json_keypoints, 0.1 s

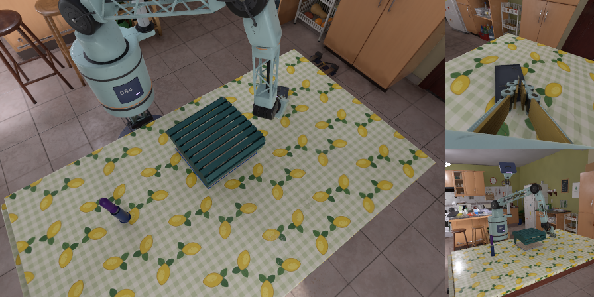R 535 656 29, -31 72 -62, 92 39 0, 6. Base. Camera 1074 -116 1050, -40 29 -87, 58 82 0
{"arm": {"points": [571.9, 569.2, 103.4, 523.0, 651.0, 29.4, 546.7, 661.0, 29.3]}, "base": [0.0, 0.0, 0.000]}

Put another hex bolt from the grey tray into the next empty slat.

{"arm": {"points": [571.9, 569.4, 104.2, 525.4, 652.1, 30.0, 544.1, 660.0, 29.9]}}
